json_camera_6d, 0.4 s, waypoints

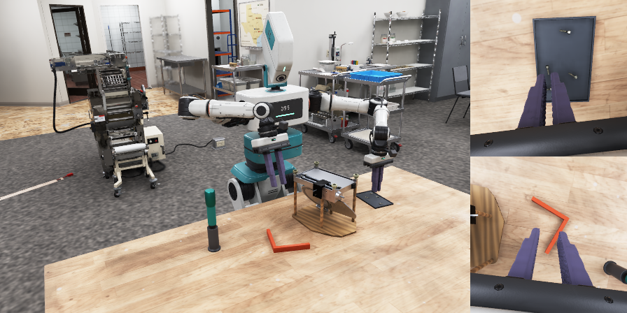R 154 91 1296, 21 98 5, -87 21 -44, 29. L 633 143 1642, 5 94 34, -90 19 -39, 9. Base. Camera 768, -5 -94 -34
{"right": {"position": [0.154, 0.091, 1.296], "rotation": [0.445, -0.050, -0.894, -0.872, 0.206, -0.445], "gripper": 0.029}, "left": {"position": [0.633, 0.143, 1.642], "rotation": [0.430, 0.288, -0.856, -0.902, 0.191, -0.388], "gripper": 0.009}, "base": [0.000, 0.000, 0.000]}

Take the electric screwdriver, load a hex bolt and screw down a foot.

{"right": {"position": [0.070, 0.128, 1.302], "rotation": [-0.072, -0.062, -0.996, -0.985, -0.151, 0.080], "gripper": 0.034}, "left": {"position": [0.633, 0.144, 1.642], "rotation": [0.429, 0.288, -0.856, -0.902, 0.191, -0.388], "gripper": 0.009}, "base": [0.000, 0.000, 0.000]}
